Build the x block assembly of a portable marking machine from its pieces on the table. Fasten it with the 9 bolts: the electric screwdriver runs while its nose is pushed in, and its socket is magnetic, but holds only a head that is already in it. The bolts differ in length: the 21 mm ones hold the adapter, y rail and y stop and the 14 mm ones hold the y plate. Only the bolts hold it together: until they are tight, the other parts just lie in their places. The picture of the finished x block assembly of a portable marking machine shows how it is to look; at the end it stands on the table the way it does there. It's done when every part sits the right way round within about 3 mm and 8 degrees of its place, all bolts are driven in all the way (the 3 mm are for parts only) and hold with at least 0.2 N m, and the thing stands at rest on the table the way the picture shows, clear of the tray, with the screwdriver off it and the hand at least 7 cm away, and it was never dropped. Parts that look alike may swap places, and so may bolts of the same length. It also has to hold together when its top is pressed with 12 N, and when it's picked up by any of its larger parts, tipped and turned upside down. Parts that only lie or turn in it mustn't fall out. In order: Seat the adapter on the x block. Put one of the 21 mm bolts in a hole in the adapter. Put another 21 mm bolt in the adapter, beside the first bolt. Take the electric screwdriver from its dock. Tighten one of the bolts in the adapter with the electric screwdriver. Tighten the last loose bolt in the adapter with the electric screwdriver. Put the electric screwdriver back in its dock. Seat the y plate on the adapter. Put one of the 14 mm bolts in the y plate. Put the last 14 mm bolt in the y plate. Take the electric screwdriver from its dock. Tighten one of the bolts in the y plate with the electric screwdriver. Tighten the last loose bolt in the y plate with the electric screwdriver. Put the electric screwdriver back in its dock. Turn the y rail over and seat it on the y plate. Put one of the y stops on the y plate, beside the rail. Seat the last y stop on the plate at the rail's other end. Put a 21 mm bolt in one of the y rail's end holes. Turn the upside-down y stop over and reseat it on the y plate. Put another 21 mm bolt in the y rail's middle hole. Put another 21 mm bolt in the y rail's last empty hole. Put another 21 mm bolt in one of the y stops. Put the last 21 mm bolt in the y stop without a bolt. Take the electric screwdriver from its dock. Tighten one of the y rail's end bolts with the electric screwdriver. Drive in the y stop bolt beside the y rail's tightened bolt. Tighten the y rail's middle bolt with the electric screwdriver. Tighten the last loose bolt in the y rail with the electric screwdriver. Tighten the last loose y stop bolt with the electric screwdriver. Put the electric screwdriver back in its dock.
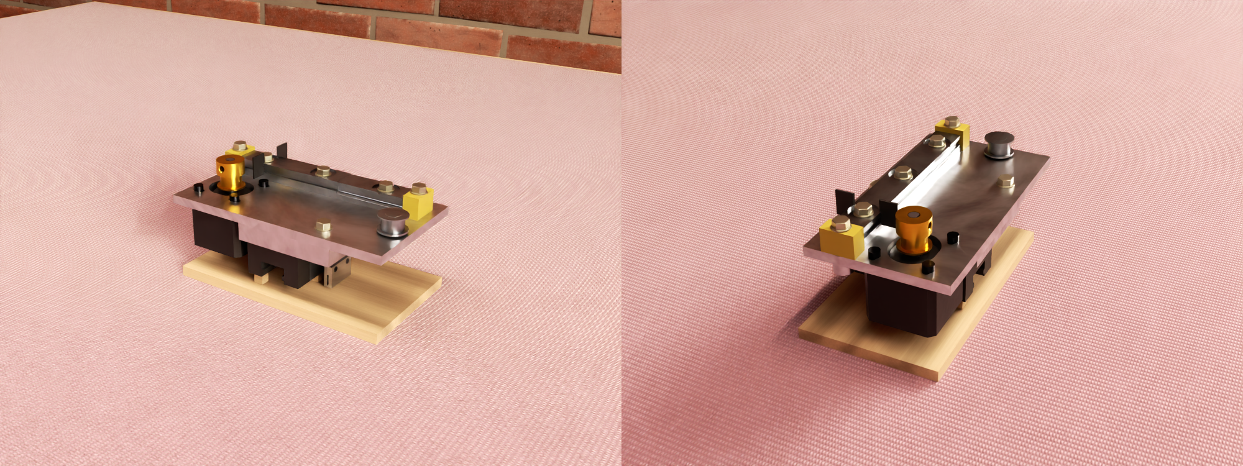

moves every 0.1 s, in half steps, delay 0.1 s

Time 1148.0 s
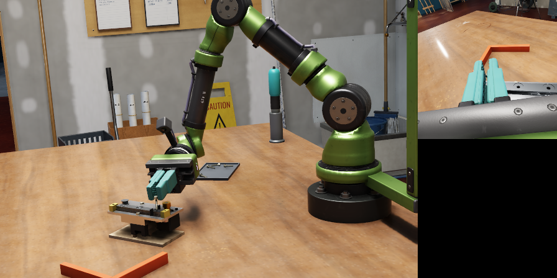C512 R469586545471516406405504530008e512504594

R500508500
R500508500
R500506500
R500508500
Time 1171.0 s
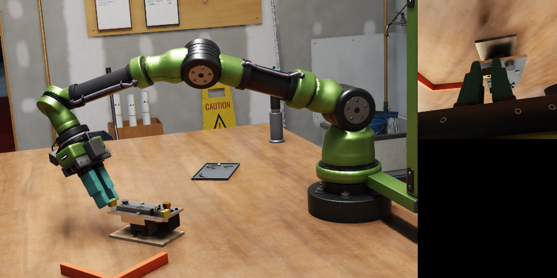C512 R444593560543587474551501586016e495528561

R501476525491460510500
R506484530488442513500
R513492536486430514500
R517498536485422512500
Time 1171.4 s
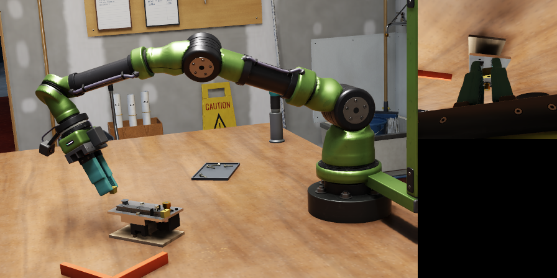C512 R445589566543588482519511598016e495525563

R517502536483420511500
R519504536481418507500
R520502537482418504500
R520502537483418500500
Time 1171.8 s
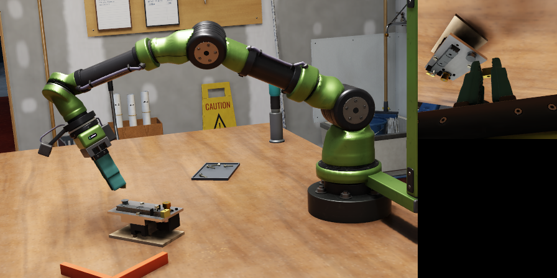C512 R449589573543590496460523589016e498519564

R520504537482418496500
R519504536481420490500
R519504536481420488500
R520506537479420484500
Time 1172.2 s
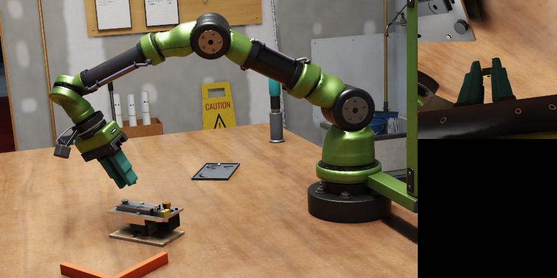C512 R453590581545589510420535548016e500515565

R522506537480420480500
R521506535479422476500
R519506534478424474500
R519508536477426470500
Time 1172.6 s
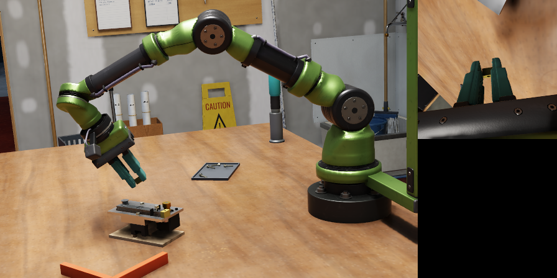C512 R457592589548584524415551490016e501513567

R521508535475428466500
R523508534474430465500
R522508532475430460500
R522508532474432456500
